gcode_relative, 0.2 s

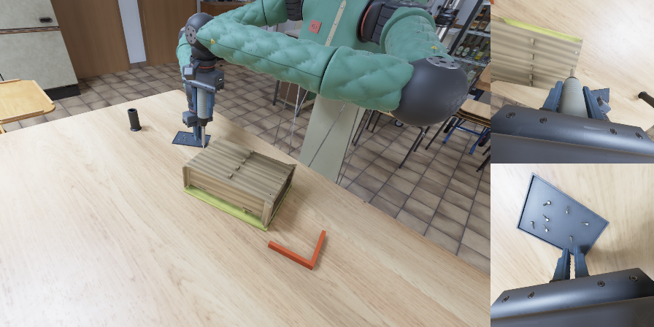R 663 -81 39, -1 0 -100, -100 -6 1, 9. L 729 105 268, 1 0 -100, 48 -88 1, 37. Base. Camera 1028 725 621, -48 -61 -63, -83 55 9

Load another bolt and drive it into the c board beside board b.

T1 G91 G1 X0.2 Y0.4 Z-2.9 A0.0 B0.0 C0.0 S9.6
T2 G91 G1 X0.0 Y0.0 Z0.0 A0.0 B0.0 C0.0 S26.9
